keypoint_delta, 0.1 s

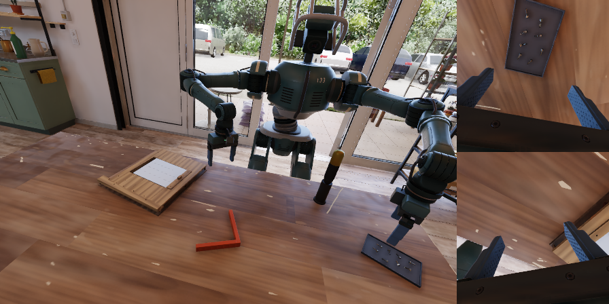R 9 462 710, -1 100 0, -88 -1 -47, 88. L 511 442 397, -1 100 0, -64 -1 -76, 110. Base. Camera 563, 4 51 86, 100 -8 0

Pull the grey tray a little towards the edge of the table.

R500500500 L499500500 B500512500
